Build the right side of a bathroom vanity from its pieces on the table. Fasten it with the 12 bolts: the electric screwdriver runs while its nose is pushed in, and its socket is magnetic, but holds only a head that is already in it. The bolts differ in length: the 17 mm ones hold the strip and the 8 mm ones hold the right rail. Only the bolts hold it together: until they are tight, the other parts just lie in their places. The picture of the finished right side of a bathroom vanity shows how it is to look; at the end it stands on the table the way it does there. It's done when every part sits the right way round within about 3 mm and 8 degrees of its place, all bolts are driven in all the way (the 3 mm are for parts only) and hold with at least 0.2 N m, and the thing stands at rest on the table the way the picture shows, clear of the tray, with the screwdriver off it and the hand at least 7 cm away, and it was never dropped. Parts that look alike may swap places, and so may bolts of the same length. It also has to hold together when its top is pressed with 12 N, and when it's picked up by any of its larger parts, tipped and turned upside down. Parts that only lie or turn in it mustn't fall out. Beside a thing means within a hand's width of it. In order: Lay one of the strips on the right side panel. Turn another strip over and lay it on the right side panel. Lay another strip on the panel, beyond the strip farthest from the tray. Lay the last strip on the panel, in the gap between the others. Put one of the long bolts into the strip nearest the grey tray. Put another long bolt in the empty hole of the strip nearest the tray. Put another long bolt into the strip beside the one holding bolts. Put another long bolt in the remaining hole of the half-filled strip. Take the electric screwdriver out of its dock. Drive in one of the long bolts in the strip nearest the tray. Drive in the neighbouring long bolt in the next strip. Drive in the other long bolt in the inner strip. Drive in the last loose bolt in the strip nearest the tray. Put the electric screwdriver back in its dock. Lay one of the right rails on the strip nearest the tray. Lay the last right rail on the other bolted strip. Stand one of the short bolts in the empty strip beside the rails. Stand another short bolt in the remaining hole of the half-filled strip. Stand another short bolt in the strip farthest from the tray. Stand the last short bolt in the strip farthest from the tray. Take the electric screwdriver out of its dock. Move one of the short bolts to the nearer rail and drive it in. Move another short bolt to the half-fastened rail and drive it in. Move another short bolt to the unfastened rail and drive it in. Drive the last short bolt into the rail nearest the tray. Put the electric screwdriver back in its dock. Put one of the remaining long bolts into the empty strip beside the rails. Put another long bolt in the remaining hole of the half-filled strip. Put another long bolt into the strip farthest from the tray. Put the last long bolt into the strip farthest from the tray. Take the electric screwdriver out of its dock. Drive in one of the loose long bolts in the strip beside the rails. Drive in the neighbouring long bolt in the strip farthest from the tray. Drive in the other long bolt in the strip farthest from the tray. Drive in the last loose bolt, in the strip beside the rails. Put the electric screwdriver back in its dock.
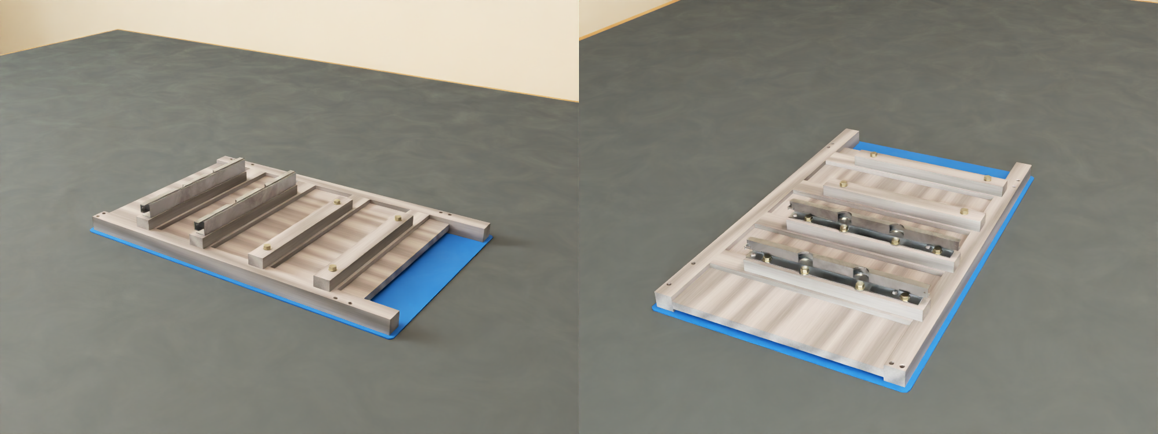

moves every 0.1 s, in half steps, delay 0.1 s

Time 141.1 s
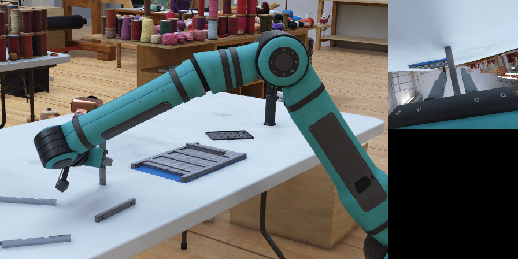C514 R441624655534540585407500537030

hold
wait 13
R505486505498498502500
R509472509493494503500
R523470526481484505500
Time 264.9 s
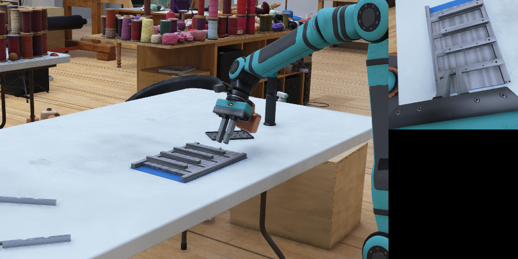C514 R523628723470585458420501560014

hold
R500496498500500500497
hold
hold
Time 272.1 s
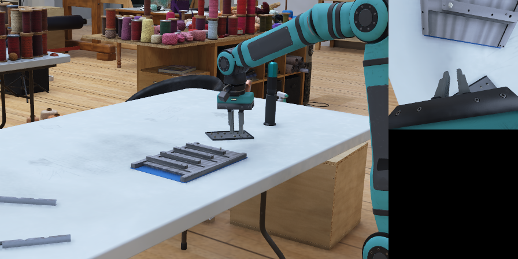C514 R537628753509599511403507523016

R543502618579450483500
R540502615578452489500
R535500608576454493500
R527504591565458497500
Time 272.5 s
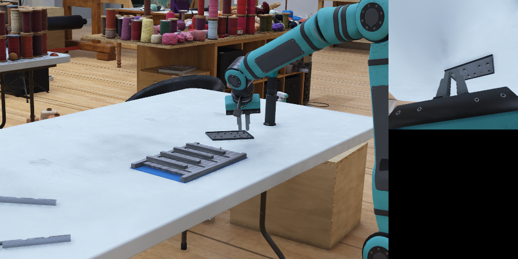C514 R544629772509585552401510501013

R520512572555464500500
R514520555544470502500
R509528536532478503500
R505532521
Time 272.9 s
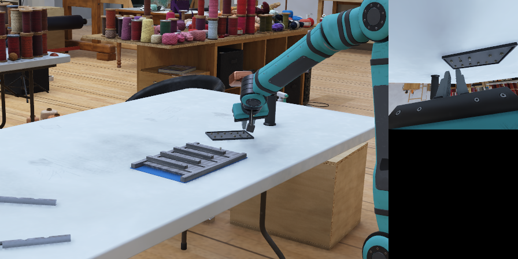C514 R547631784498565576402512486013

R503526508
hold
hold
hold
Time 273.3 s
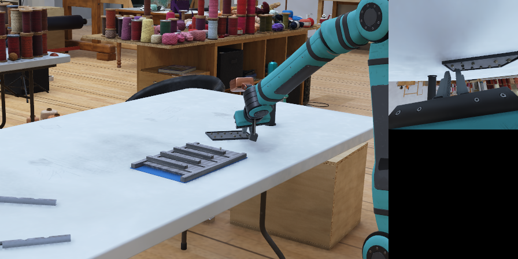C514 R547635786494561579402513483013

hold
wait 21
R501502496
R499508496
R499510496
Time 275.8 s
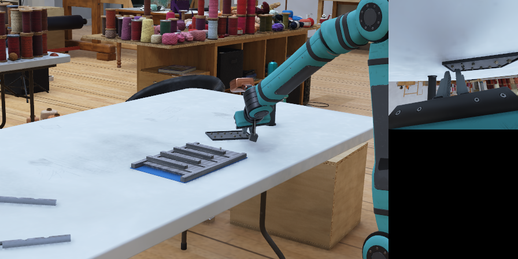C514 R547635786494561579402513483013

R499510496
R501506496
hold
hold
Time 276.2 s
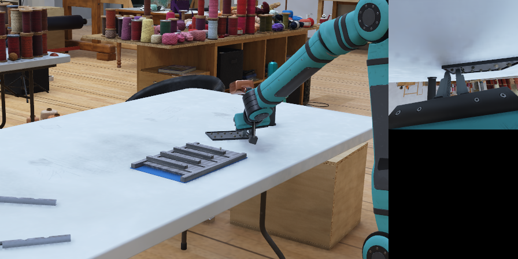C514 R547637786494561579402513483013

hold
R500498498500500500487
hold
hold
hold
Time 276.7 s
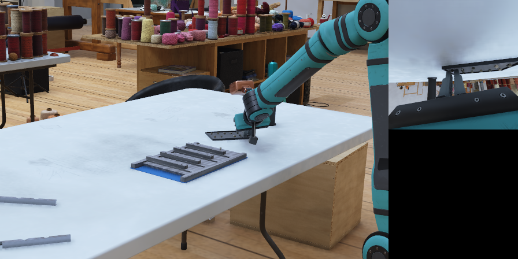C514 R547637786494561579402513483006

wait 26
R500494498
R499478496498502502500
R495462493496504501500
R488456484486510500500
R478460472476516498500
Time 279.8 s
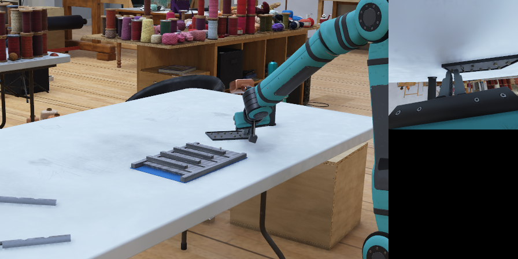C514 R547635786495562578402512484006

R469468463466522497500
R457476449454528499500
R443484435439536501500
R430490423428542506500
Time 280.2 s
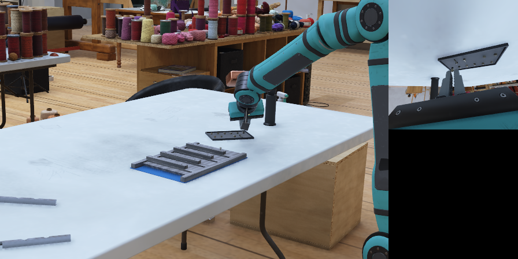C514 R543630781503573568401511493006

R421492416422546511500
R416490411421548517500
R412486408420548521500
R410484410422548525500
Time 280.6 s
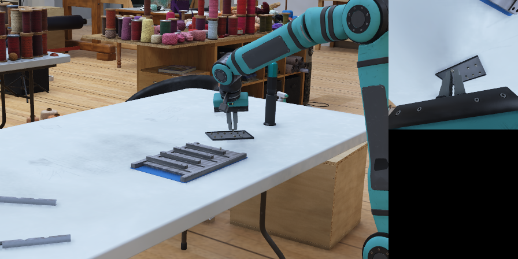C514 R532629769512593533401508513006

R408482412423548529500
R408482414426550536500
R405478415429550540500
R409482420433548541500
